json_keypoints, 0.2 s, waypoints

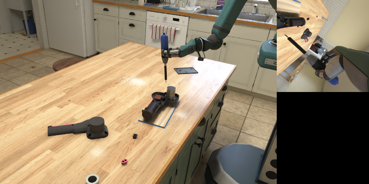R 530 420 290, 98 12 -17, -13 99 -1, 26, tips 17 26 124, 23 67 126, 6 67 125. Base. Camera 85 1429 653, 44 -76 -47, -85 -52 4
{"arm": {"points": [413.1, 404.9, 310.2, 533.4, 397.0, 290.5, 527.6, 442.6, 290.2], "thumb": [16.6, 26.3, 124.0], "index": [22.9, 67.4, 125.8], "middle": [5.9, 67.1, 124.9]}, "base": [0.0, 0.0, 0.000]}

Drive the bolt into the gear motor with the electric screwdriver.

{"arm": {"points": [382.2, 407.1, 266.8, 503.1, 413.0, 264.8, 497.5, 443.8, 264.5], "thumb": [18.2, 54.8, 113.3], "index": [21.6, 49.5, 120.4], "middle": [5.3, 54.5, 119.3]}}
